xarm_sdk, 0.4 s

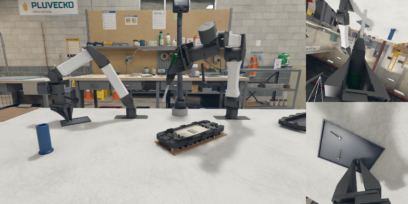R 155 -631 16, -1 4 -100, 94 -33 -3, 15. L 290 -80 280, -31 -91 -27, 95 -29 -12, 35. Camera 1019 -143 312, -97 -3 -22, -3 100 0
right.set_servo_cartesian([155.3, -630.7, 16.0, -178.5, -2.0, 70.6])
right.set_gripper_position(168)
left.set_servo_cartesian([289.7, -80.4, 280.4, -155.9, 72.9, 96.3])
left.set_gripper_position(399)

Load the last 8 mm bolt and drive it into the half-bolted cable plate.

right.set_servo_cartesian([156.7, -642.2, 39.2, -179.6, -0.3, 70.7])
right.set_gripper_position(134)
left.set_servo_cartesian([289.7, -80.3, 280.4, -155.9, 72.8, 96.5])
left.set_gripper_position(280)
